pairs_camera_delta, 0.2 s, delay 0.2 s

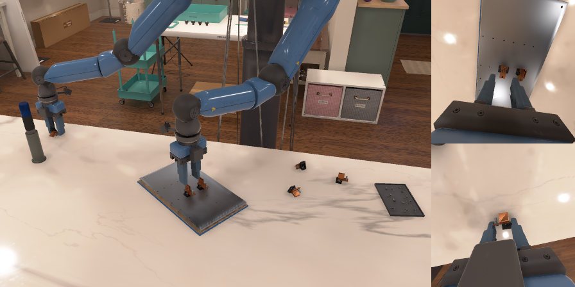R -618 -51 1494, 0 85 52, -94 -18 30, 35. L -76 96 1120, 0 85 52, 75 -34 56, 34. Camera 747, 0 -85 -52

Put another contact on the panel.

R: position x=+1 y=-10 z=-6 grip=-9 | L: position x=-5 y=-3 z=-2 rotation rx=-1.0 ry=+1.3 rz=+3.1 grip=-8
